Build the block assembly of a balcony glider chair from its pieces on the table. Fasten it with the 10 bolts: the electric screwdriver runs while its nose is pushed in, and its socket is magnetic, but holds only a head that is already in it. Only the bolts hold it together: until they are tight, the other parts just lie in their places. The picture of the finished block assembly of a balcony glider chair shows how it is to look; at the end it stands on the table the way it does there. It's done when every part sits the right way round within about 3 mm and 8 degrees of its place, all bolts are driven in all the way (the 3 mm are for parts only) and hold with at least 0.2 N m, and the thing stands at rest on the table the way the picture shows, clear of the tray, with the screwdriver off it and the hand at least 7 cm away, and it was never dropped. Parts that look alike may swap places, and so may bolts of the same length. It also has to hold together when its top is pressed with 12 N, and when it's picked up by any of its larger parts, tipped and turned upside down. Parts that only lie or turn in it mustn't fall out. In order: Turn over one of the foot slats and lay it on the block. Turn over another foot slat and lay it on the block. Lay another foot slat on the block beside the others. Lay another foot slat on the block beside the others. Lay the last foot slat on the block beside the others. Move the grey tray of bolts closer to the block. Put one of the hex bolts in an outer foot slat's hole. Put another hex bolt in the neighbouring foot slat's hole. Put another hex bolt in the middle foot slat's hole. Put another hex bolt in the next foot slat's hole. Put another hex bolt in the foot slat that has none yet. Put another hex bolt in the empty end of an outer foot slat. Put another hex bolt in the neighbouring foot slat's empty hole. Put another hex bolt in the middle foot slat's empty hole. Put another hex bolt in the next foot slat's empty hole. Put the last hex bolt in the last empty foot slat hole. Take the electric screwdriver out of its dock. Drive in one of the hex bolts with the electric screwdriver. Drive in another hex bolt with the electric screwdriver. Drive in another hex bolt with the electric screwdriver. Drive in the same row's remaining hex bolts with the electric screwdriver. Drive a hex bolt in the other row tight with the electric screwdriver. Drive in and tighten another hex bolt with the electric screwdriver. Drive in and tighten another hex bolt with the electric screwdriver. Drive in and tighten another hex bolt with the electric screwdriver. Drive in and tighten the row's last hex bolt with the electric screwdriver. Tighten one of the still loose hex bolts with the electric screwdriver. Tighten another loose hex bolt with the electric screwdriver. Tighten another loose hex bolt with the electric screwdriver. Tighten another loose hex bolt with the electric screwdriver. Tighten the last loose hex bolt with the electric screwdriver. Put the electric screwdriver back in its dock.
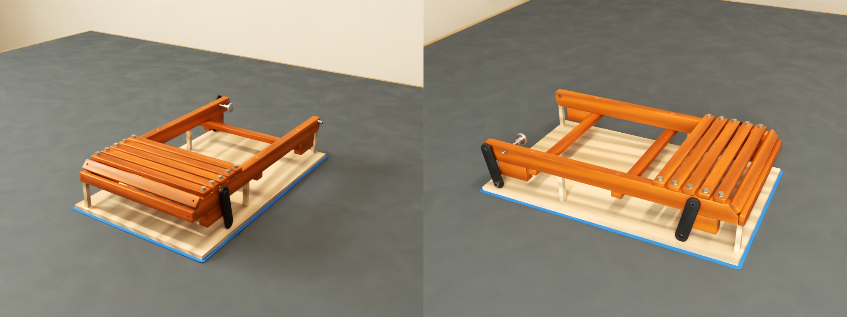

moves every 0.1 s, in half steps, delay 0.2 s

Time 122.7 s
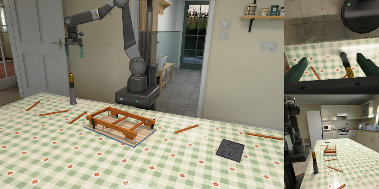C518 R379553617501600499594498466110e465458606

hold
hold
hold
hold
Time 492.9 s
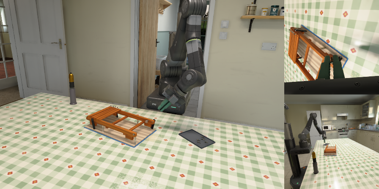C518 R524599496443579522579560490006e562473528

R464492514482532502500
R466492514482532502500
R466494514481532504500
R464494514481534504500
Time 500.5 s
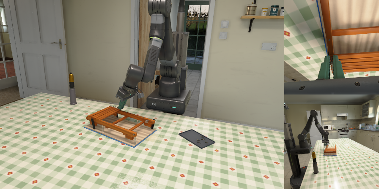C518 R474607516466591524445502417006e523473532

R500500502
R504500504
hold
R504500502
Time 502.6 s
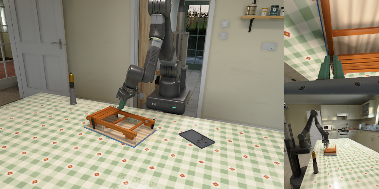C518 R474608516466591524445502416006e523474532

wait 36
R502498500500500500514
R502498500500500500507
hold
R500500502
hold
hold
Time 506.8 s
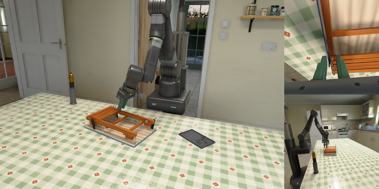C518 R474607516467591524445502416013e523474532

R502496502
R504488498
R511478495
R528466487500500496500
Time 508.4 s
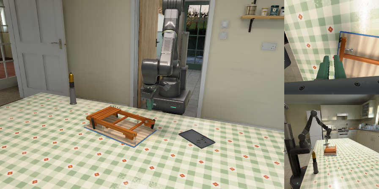C518 R518598492510595528466530411010e539472528

R579510461494488465500
R577510462490488465500
R575512462488488464500
R575512464488488466500
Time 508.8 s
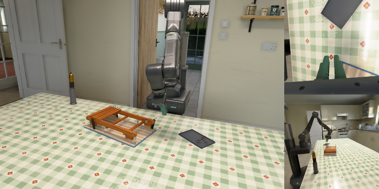C518 R536600482532591525482532407010e541477522

R574512466488490466500
R572512466486490466500
R570514466484490468500
R568520467484490468500
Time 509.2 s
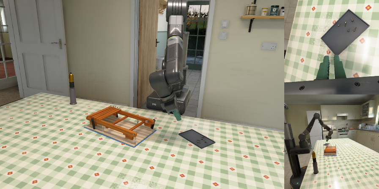C518 R552603475551583521498526403010e542482516

R568524467482490468500
R566528467482490468500
R564532469481490470500
R556542472485494472500
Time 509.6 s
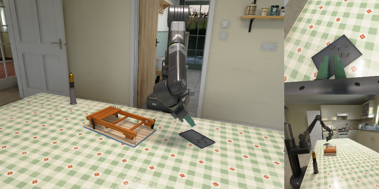C518 R565607468566574517509514401010e543487510

R545550477489496477500
R526546487494498485500
R510536497
R500518502
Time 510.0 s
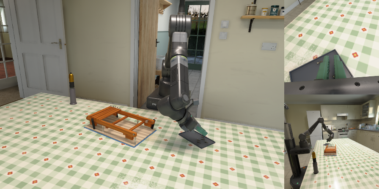C518 R578617461579560513516500401010e544501498

hold
R498500502
hold
hold
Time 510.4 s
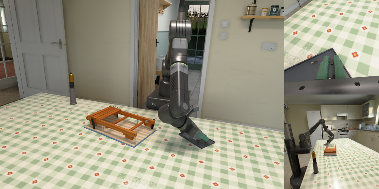C518 R578620461580559513516500401010e544503497

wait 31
R502504502500502500500
R504512502500504500500
R504516500500504500500
R502516500
R500510502
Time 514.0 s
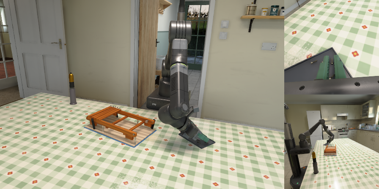C518 R579622461580559512515500401010e544504496

hold
hold
hold
hold
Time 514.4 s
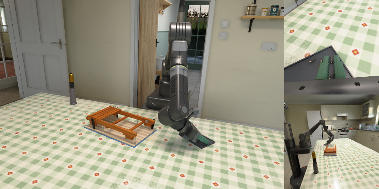C518 R579624460580559511514499401010e544505495

hold
hold
hold
hold
hold
hold
hold
hold
R500504502500500502490
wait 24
R500498504
R500484504
R491466505502502502500
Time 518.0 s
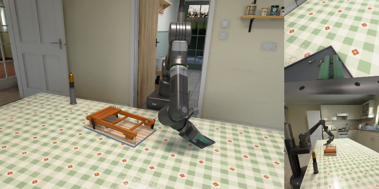C518 R579624460580559511514499401006e544505495

R473446507503502508500
R449440510504504515500
R424448515507506523500
R407458520511506527500
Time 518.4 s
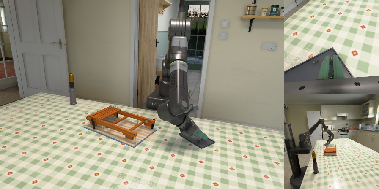C518 R577617461578561511513501401006e543499499

R401466521513508530500
R399472523513510530500
R399478523511510529500
R399480523511510531500
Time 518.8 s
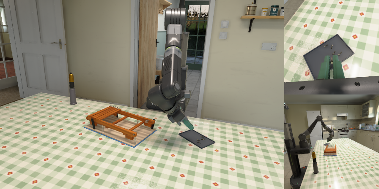C518 R558608465567574512506510401006e539488509

R397484522511510531500
R397484522511510531500
R395484524509510531500
R395484524506512533500
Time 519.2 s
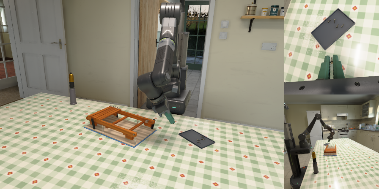C518 R534603470548587514494519402006e533482517

R394486526506512533500
R394488526507512531500
R394490526507512531500
R396490526505512531500
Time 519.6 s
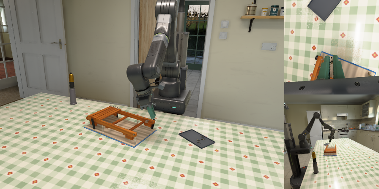C518 R514600475531594515482521404006e530479522

R399490525504512533500
R399488523504512533500
R397486520503512530500
R397486522501512530500
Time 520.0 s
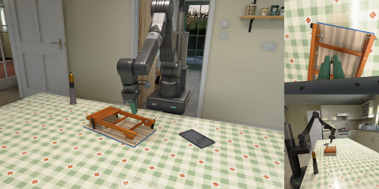C518 R492598480511598517469520407006e525478525

R397488524500512532500
R396492526500510532500
R397498524501510530500
R397506522501510530500
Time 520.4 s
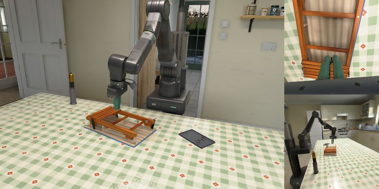C518 R467594486488598519456512411006e518478528

R397514520499510530500
R411526518499508526500
R436538513500504518500
R463544506499502512500
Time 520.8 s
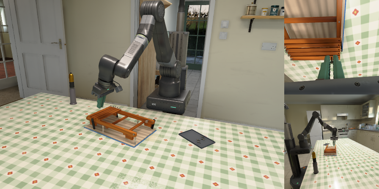C518 R445596490470593520447502415006e510482526

R485536504
R498522504500500502500
R502512502
R502506500
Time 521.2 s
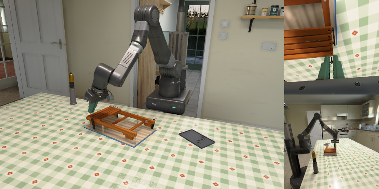C518 R438604492464591521446498416006e506487523

hold
hold
hold
hold
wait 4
